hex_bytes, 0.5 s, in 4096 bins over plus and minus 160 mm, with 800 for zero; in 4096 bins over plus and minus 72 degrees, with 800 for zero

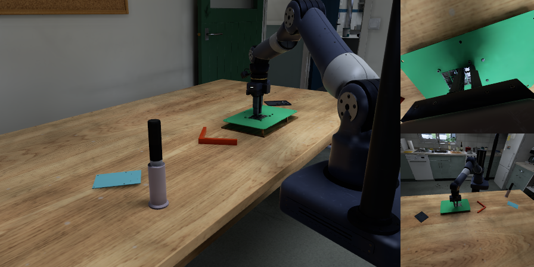R 228 368 1341, 0 100 0, 61 0 79, 16. Base. Camera 417, 0 33 95, 100 1 0

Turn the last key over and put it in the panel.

7FF7F581C805804800E0E800800800
